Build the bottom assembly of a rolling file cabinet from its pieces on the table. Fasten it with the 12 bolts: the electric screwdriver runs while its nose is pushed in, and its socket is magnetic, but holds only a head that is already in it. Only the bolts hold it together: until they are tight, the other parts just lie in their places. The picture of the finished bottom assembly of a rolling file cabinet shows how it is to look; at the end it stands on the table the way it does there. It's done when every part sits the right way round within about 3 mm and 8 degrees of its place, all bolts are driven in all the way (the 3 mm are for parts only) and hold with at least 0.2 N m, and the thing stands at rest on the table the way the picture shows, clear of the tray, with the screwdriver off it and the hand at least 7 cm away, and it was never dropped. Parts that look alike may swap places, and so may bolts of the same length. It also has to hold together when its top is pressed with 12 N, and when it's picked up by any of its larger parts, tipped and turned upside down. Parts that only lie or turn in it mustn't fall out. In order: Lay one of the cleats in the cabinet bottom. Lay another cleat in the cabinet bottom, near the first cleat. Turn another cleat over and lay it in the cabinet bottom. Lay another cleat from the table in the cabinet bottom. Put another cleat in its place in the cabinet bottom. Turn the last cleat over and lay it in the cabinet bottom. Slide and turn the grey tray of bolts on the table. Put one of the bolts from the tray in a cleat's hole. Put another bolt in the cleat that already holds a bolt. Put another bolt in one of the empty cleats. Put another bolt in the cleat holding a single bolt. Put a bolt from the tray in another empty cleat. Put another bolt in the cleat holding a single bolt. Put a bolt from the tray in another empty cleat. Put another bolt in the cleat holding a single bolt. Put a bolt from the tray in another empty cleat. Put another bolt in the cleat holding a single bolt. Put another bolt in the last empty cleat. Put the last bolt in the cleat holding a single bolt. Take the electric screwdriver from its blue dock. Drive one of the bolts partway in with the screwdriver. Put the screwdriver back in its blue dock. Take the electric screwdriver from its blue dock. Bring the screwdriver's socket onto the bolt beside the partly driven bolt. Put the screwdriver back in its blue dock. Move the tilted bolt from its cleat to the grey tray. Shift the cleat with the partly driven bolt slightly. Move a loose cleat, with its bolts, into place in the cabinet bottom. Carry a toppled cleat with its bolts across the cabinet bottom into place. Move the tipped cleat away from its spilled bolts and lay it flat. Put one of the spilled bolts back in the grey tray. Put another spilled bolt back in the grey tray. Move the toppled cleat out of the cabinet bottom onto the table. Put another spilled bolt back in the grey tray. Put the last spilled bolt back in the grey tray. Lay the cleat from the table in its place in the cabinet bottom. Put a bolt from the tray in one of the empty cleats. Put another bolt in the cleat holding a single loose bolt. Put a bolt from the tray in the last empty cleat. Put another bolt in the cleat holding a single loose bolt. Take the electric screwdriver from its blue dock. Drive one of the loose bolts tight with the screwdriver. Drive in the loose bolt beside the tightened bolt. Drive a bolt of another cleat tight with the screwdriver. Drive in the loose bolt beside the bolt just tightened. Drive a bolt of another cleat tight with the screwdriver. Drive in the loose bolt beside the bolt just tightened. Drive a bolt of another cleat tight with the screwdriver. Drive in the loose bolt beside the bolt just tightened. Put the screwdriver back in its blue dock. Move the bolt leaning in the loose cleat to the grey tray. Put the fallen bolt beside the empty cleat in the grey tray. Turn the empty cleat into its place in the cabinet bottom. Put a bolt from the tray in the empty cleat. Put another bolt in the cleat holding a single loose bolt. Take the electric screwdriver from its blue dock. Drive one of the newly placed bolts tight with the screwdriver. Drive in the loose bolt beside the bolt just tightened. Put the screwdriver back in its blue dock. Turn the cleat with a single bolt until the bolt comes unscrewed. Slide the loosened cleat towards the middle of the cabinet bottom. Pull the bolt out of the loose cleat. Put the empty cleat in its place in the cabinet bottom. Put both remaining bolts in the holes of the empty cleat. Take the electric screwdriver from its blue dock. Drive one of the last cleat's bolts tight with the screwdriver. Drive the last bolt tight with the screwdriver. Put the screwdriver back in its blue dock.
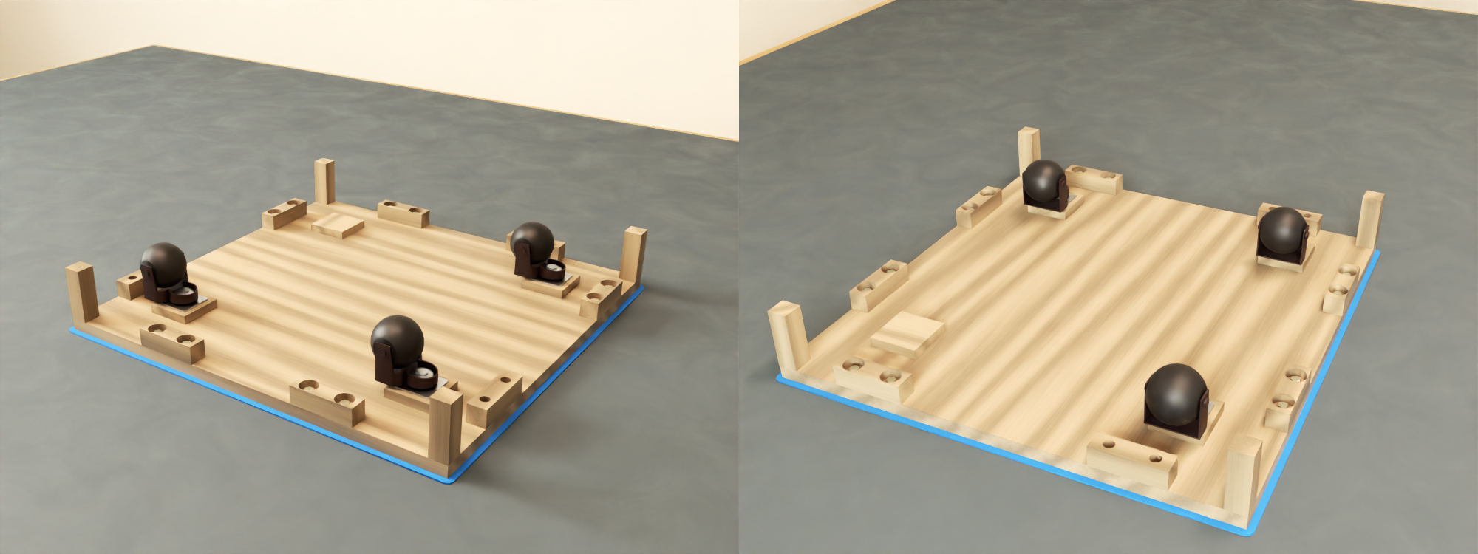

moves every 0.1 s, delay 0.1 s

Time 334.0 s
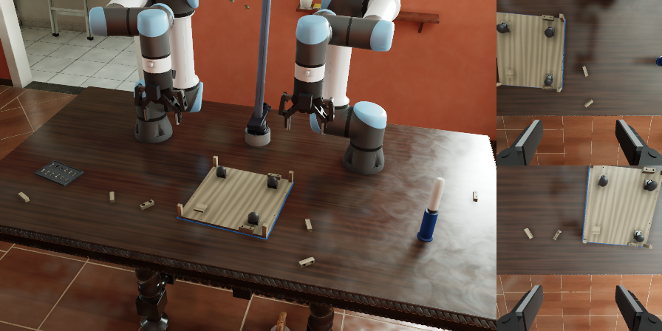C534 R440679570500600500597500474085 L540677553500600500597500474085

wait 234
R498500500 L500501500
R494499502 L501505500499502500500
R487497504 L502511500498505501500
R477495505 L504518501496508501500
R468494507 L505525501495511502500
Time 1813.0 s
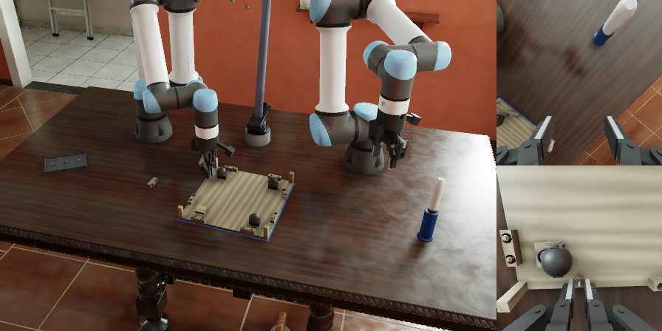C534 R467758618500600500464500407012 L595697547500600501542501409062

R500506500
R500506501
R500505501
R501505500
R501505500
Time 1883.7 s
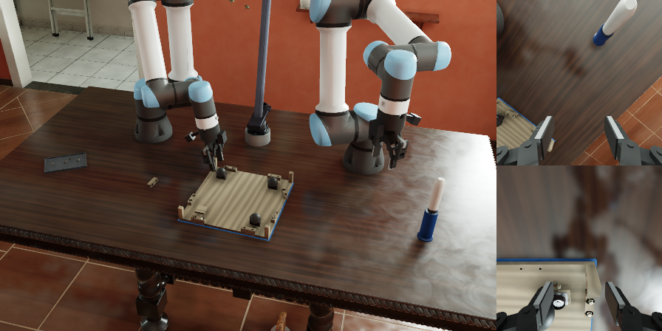C534 R474759634517598494532500595064 L595697547500600501542501409062

R500501500
hold
R500500500
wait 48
R500502500
R500504500
R501505500
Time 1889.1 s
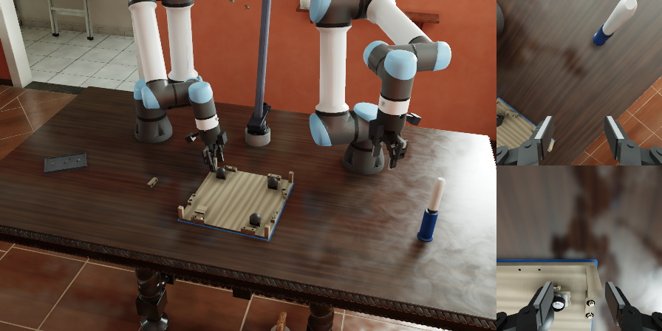C534 R474760634517598494532500595064 L595697547500600501542501409062

R501505499
R501504499
R501504500
R501503500
R500502500
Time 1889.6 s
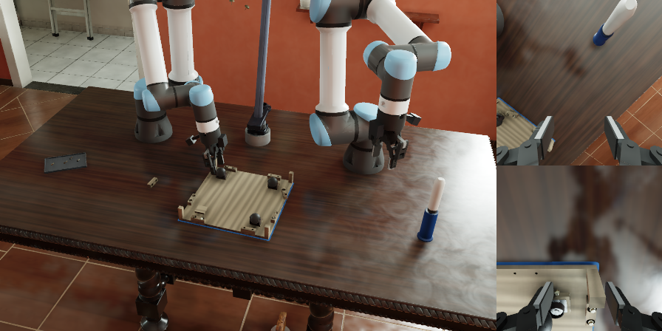C534 R474762633517598494532500595064 L595697547500600501542501409062

hold
hold
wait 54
R501501500
hold
R501501501
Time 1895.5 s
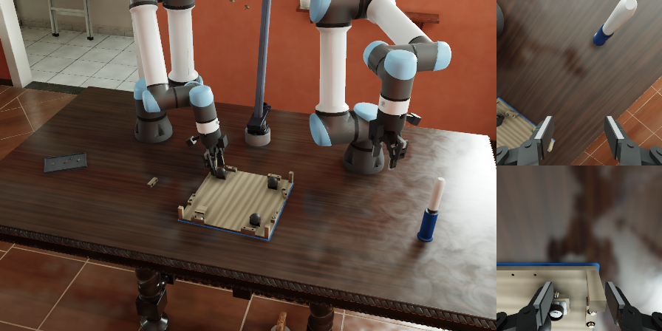C534 R475763633517598494532500595064 L595697547500600501542501409062

R501500503
R501500505
R502500506
R502501506
R502501505
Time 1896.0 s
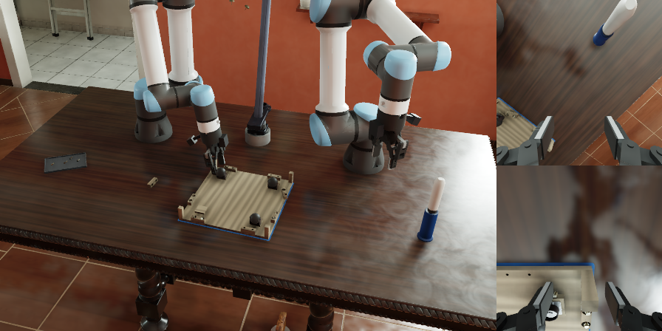C534 R475763636517598494532500595064 L595697547500600501542501409062

R502501505
R502501505
R502500505
R502500505
R502501505
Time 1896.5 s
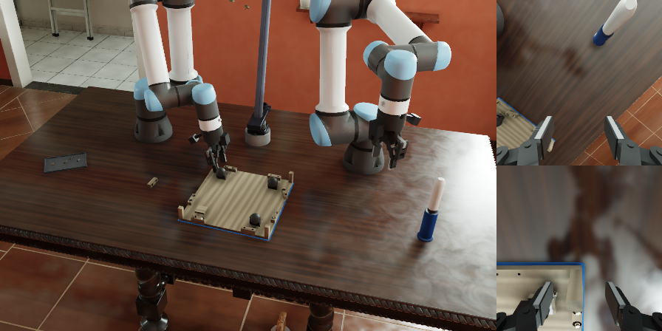C534 R476763638517598494532501595064 L595697547500600501542501409062

R501500504
R501500503
hold
R500500501
hold
